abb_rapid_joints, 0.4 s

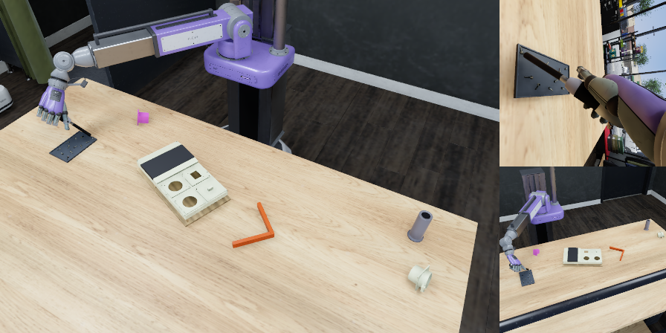R joints 34 90 201 34 -56 -97, 761 -375 86, 33 -40 -85, 75 66 -2, 0, tips 64 96 79, 21 44 87, 5 36 81, -11 34 77, -28 38 73. Torso joints 530. Base. Camera 1426 809 1021, -62 -33 -71, -48 88 1
MoveAbsJ [33.6,89.8,201.5,33.8,-55.8,-97.0], vmax, fine, tool0;
g_MoveTo 0.0;
Set_thumb [64.2,96.3,78.7];
Set_index [21.4,44.1,86.7];
Set_middle [5.3,35.6,81.4];
Set_ring [-10.9,33.8,77.4];
Set_little [-27.8,38.2,72.7];
Set_torso [530.0];
Set_base [0.0,0.0,0.0];

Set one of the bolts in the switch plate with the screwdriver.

MoveAbsJ [35.3,88.5,246.7,31.8,-63.9,-85.1], vmax, fine, tool0;
Set_thumb [64.2,95.6,79.3];
Set_index [21.4,42.9,83.1];
Set_middle [5.3,35.4,76.9];
Set_ring [-10.9,33.1,72.6];
Set_little [-27.8,38.5,72.2];
Set_base [0.0,-0.2,0.0];
